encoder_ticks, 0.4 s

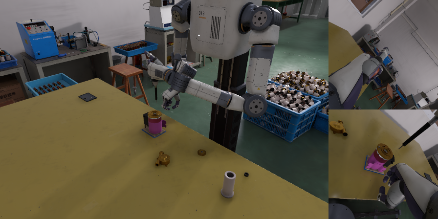R joints -19 23 -49 129 -35 -87 71, 274 -108 82, 0 0 -100, 94 -34 0, 5, tips 18 33 106, 18 61 108, 7 44 74, -10 40 66, -21 39 60. L joints 15 13 -45 110 97 -43 23, 325 -159 359, -64 -77 7, -77 64 -8, 0, tips 66 -94 80, 22 -47 81, 5 -44 80, -12 -38 75, -29 -43 74. Torso joints 810. Base. Camera 1016 673 712, -57 -65 -50, -74 67 -2
1828,2308,1490,3515,1646,1058,2850,5,18,33,106,18,61,108,7,44,74,-10,40,66,-21,39,60,2218,2192,1532,3296,3149,1554,2304,0,66,-94,80,22,-47,81,5,-44,80,-12,-38,75,-29,-43,74,810,0,0,2048

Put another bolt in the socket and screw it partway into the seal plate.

1827,2309,1490,3515,1645,1059,2851,5,18,33,106,19,61,107,7,44,74,-10,40,66,-21,39,60,2220,2193,1530,3298,3145,1555,2307,0,64,-95,80,22,-47,77,5,-45,76,-12,-38,71,-29,-43,74,810,-1,11,2048
